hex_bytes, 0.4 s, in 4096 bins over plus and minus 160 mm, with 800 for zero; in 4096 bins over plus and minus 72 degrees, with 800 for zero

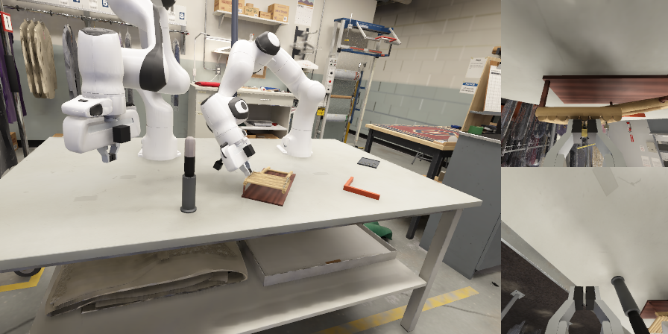R -328 235 642, 0 100 1, 28 -1 96, 3. L 24 333 888, 56 81 -17, 30 0 95, 6. Camera 406, 3 33 94, 100 -10 0

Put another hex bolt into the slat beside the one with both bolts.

800800800800800800EB97FC7FC806800800800D40
